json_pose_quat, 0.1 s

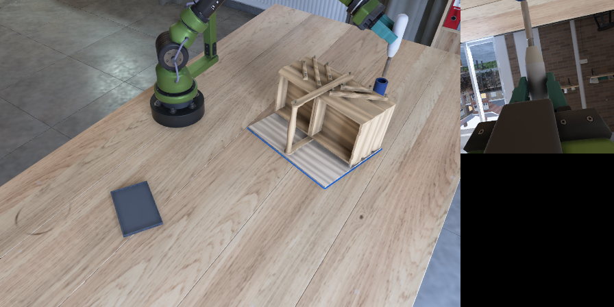R 494 409 999, 90 0 -44, 0 100 0, 33. Camera 708 -728 1533, -41 59 -69, 82 57 1
{"arm": {"position": [0.494, 0.409, 0.999], "rotation": [0.528, 0.000, 0.849, 0.002], "gripper": 0.033}}

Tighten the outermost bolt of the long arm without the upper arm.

{"arm": {"position": [0.494, 0.410, 1.001], "rotation": [0.530, 0.000, 0.848, 0.002], "gripper": 0.000}}
